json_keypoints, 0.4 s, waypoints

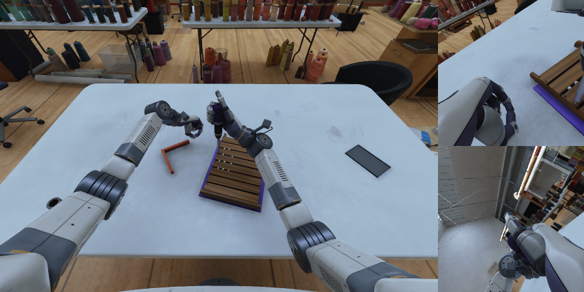R 602 53 258, -20 94 29, 97 13 22, 0, tips 64 97 78, 22 46 85, 5 43 80, -11 41 76, -29 45 71. L 692 93 54, -17 -30 -94, -87 50 0, 0, tips 18 -41 106, 20 -52 107, 7 -45 62, -10 -43 56, -22 -42 51. Base. Head 0 49. Camera 127 0 647, 65 0 -76, 0 -100 0
{"right": {"points": [625.7, -59.2, 223.1, 592.6, 51.9, 255.7, 611.9, 54.6, 260.1], "thumb": [64.4, 97.0, 77.7], "index": [21.5, 45.7, 85.2], "middle": [5.0, 42.8, 80.3], "ring": [-11.3, 40.7, 75.6], "little": [-29.0, 44.7, 71.0]}, "left": {"points": [712.3, 129.1, 166.6, 683.2, 98.0, 54.0, 700.5, 88.1, 54.0], "thumb": [18.0, -41.4, 105.6], "index": [19.6, -52.5, 107.4], "middle": [6.8, -45.1, 62.5], "ring": [-9.8, -43.4, 55.7], "little": [-21.7, -41.6, 50.7]}, "base": [0.0, 0.0, 0.000], "head": [0.001, 0.862]}

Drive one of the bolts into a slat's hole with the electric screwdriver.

{"right": {"points": [624.7, -57.9, 222.0, 591.7, 53.2, 254.7, 611.0, 55.8, 259.1], "thumb": [64.2, 95.7, 79.7], "index": [21.6, 44.9, 81.1], "middle": [5.0, 43.3, 74.6], "ring": [-11.4, 41.4, 70.9], "little": [-29.0, 44.5, 69.4]}, "left": {"points": [712.6, 129.0, 166.4, 683.4, 98.0, 53.8, 700.7, 88.0, 53.8], "thumb": [18.8, -46.3, 103.1], "index": [20.1, -47.8, 105.0], "middle": [6.8, -45.1, 62.4], "ring": [-9.9, -43.0, 55.7], "little": [-21.3, -41.3, 51.1]}, "base": [0.0, 0.2, 0.000], "head": [0.004, 0.862]}
